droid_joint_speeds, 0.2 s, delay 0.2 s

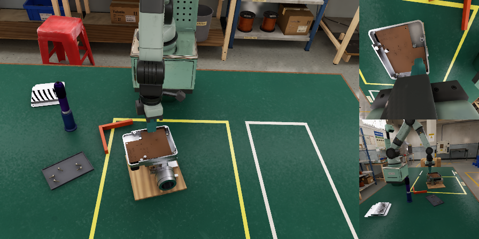R joints -1 34 -1 121 1 25 73, 403 -33 160, 0 -1 -100, -96 -28 1, 0. Camera 1090 14 869, -72 4 -70, 1 100 5

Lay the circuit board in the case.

[0.00, 0.01, 0.00, 0.00, 0.00, -0.02, 0.00, 1.00]
